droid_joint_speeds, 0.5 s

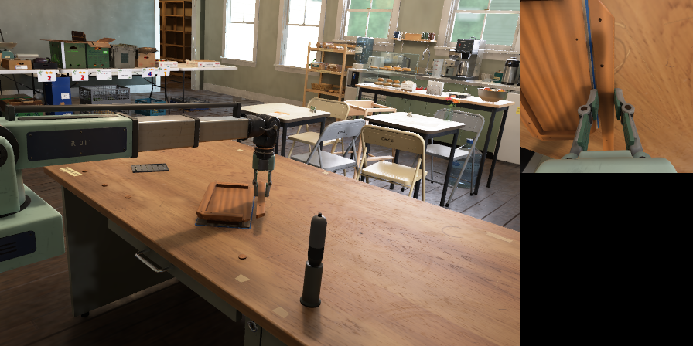R joints 1 87 166 170 0 -87 135, 846 -7 68, 1 0 -100, 70 -71 0, 24. Torso joints 610. Base. Camera -144 -962 578, 68 67 -31, 71 -70 6

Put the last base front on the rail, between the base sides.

[-0.07, -0.04, 0.001, 0.001, -0.01, 0.04, 0.08, 1.00, 0.000, 0.000, 0.000, 0.000]
